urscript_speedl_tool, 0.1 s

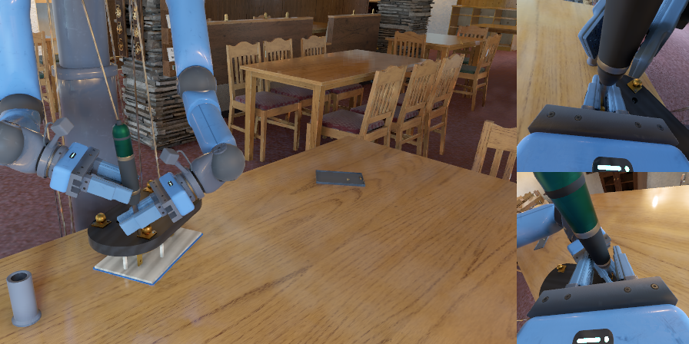R -228 362 783, 93 37 3, -3 17 -99, 38. L -234 438 784, -82 44 -38, -44 -5 90, 14. Base. Camera 573, 1 38 92, 100 -3 0

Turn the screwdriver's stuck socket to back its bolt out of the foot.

speedl(in_tool([0.003, -0.010, -0.009, -0.06, 0.01, -0.05]), a=5) # right
rq_move(156) # right
speedl(in_tool([0.000, -0.006, 0.000, 0.23, 0.01, -0.08]), a=5) # left
rq_move(255) # left
set_base([0.000, 0.000, 0.00])
